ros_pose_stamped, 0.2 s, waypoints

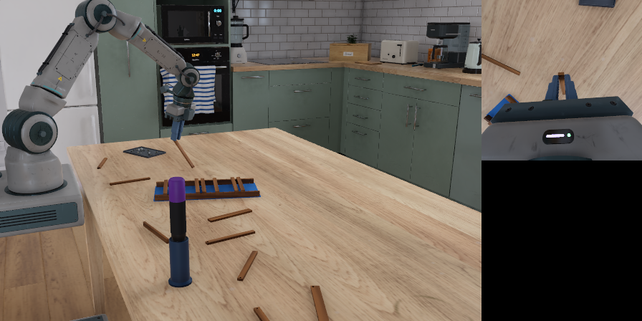R 528 208 118, -15 21 -97, 79 61 0, 11. Base. Camera 53 -1487 513, 38 89 -27, 92 -39 0
pose: {position: {x: 0.5280, y: 0.2077, z: 0.1180}, orientation: {x: -0.438, y: -0.889, z: -0.059, w: 0.115}}
gripper: {position: 0.0114}
base: {forward: 0.0000, left: 0.0000, turn_left: 0.000}

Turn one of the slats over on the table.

pose: {position: {x: 0.5321, y: 0.2084, z: 0.1266}, orientation: {x: -0.472, y: -0.859, z: -0.097, w: 0.176}}
gripper: {position: 0.0103}
